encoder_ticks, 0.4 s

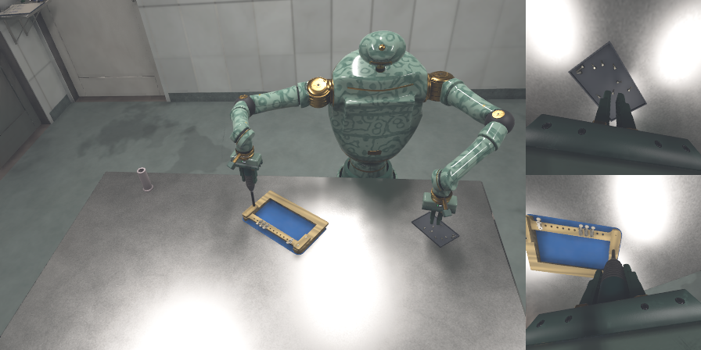R joints 79 83 -55 96 -137 126 -16, 452 -519 186, 2 0 -100, -28 -96 0, 35. L joints 108 31 -114 88 -108 82 -161, 558 176 49, 0 1 -100, -22 -97 -1, 11. Torso joints 229. Base. Camera 1646 -252 1282, -74 -13 -66, -8 99 -11
2952,2990,1422,3137,492,3483,1865,35,3273,2399,755,3050,816,2980,215,11,229,0,0,2048

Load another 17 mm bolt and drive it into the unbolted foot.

2944,2990,1420,3135,500,3470,1871,25,3274,2398,755,3049,816,2981,214,11,229,0,0,2048
